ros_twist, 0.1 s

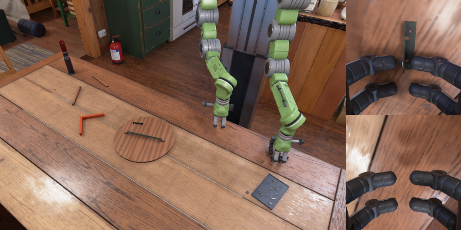R 415 90 842, -2 -2 -100, -90 -43 3, 14, tips 18 -15 130, 18 15 130, -18 15 130, -18 -15 130. L 387 386 759, 0 -1 -100, 90 44 0, 14, tips 18 15 131, 18 -15 130, -18 -15 131, -18 15 130. Base. Camera 1267 400 1710, -61 -42 -68, -56 83 0

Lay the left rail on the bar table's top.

right_twist: {linear: {x: 0.000, y: 0.000, z: 0.000}, angular: {x: 0.00, y: 0.00, z: 0.00}}
right_gripper: {position: 0.014}
right_thumb: {thumb_x: 0.000, thumb_y: 0.000, thumb_z: 0.000}
right_index: {index_x: 0.000, index_y: 0.000, index_z: 0.000}
right_middle: {middle_x: 0.000, middle_y: 0.000, middle_z: 0.000}
right_ring: {ring_x: 0.000, ring_y: 0.000, ring_z: 0.000}
left_twist: {linear: {x: -0.007, y: 0.001, z: -0.016}, angular: {x: 0.00, y: 0.00, z: 0.00}}
left_gripper: {position: 0.014}
left_thumb: {thumb_x: 0.000, thumb_y: 0.000, thumb_z: 0.000}
left_index: {index_x: 0.000, index_y: 0.000, index_z: 0.000}
left_middle: {middle_x: 0.000, middle_y: 0.000, middle_z: 0.000}
left_ring: {ring_x: 0.000, ring_y: 0.000, ring_z: 0.000}
cmd_vel: {linear: {x: 0.000, y: 0.000}, angular: {z: 0.00}}
